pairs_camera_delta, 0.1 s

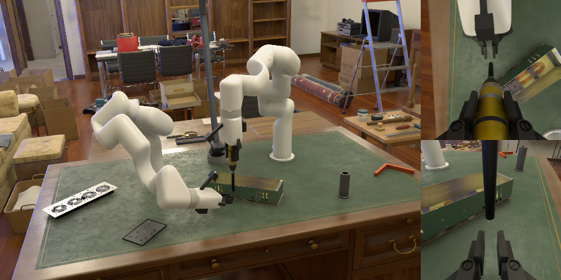R 60 228 1588, 84 8 54, 50 29 -82, 16. L 82 50 1540, 5 93 36, -42 -31 85, 33. Camera 856, -5 -93 -36

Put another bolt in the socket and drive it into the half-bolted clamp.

R: position x=-20 y=+6 z=-10 rotation rx=+0.2 ry=-0.2 rz=+0.4 | L: position x=+13 y=-13 z=+10 grip=-33
